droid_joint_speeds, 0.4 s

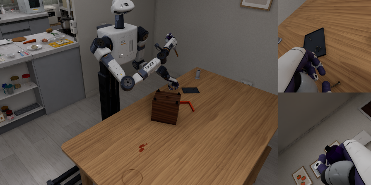R joints 51 -2 -63 97 155 -21 -26, 332 264 537, -72 66 21, 64 52 56, 0, tips 35 65 102, 20 37 68, 5 36 68, -9 31 65, -21 30 63. L joints -18 12 -3 122 -23 -80 72, 395 323 44, 17 -4 -98, -49 -87 -5, 5, tips 18 -33 107, 18 -62 108, 6 -43 74, -10 -40 66, -22 -39 60. Torso joints 761. Base. Camera 1315 -1131 1065, -58 62 -53, 73 69 2

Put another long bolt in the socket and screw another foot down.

[0.00, 0.00, 0.00, 0.00, 0.00, 0.00, 0.00, 1.00, 0.000, 0.000, 0.000, 0.000, 0.000, 0.000, 0.000, 0.000, 0.000, 0.000, 0.000, 0.000, 0.000, 0.000, 0.000, 0.02, 0.07, -0.15, -0.28, -0.09, 0.18, 0.26, 0.95, 0.000, 0.000, 0.000, 0.000, 0.000, 0.000, 0.000, 0.000, 0.000, 0.000, 0.000, 0.000, 0.000, 0.000, 0.000, -0.002, 0.000, 0.000, 0.000]
